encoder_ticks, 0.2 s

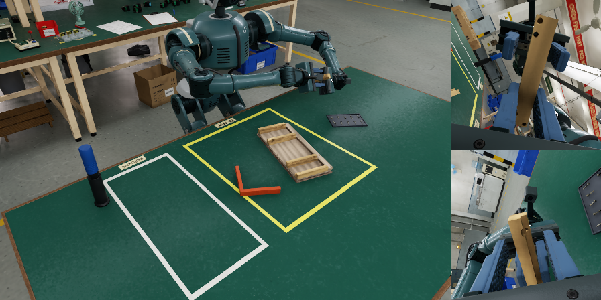R joints 89 22 -89 87 -38 30 0, 489 137 965, 0 95 -30, 54 -25 -80, 43. L joints 64 61 -84 94 15 63 -61, 449 142 938, 0 -96 29, -54 25 80, 18. Torso joints 258. Base. Camera 1223 -915 1535, -63 49 -60, 62 78 -1
3060,2297,1030,3040,1614,2387,2053,43,2780,2739,1090,3123,2214,2770,1358,18,258,0,0,2048

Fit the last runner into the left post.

3060,2297,1030,3040,1614,2387,2053,4,2780,2739,1090,3123,2214,2770,1357,0,258,0,0,2048
